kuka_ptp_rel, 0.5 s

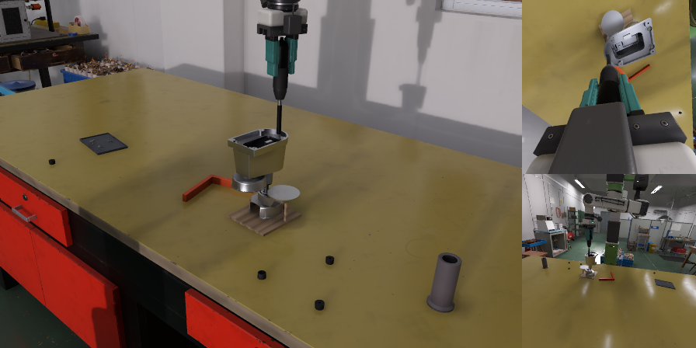R joints -40 82 92 116 -83 -92 29, 689 -119 1097, 0 0 -100, -97 26 0, 33. Torso joints 566. Base. Camera -126 -796 1346, 67 60 -43, 67 -74 2

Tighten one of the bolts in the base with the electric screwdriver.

GRIP(0.4)
